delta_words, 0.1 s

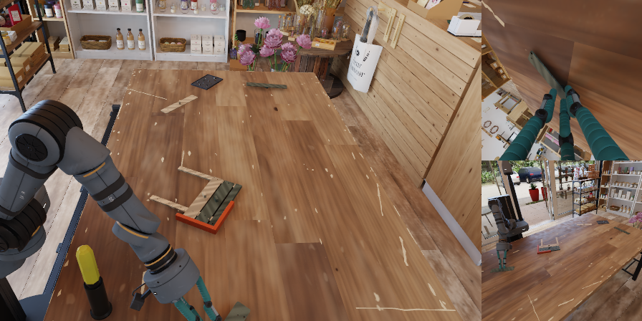R -8 773 402, 55 77 -33, -66 64 40, 22. Base. Camera 802, 4 60 80, 100 -6 0

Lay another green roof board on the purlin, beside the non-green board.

R right 2 up 4 near 1 tipaway 0 B500500500
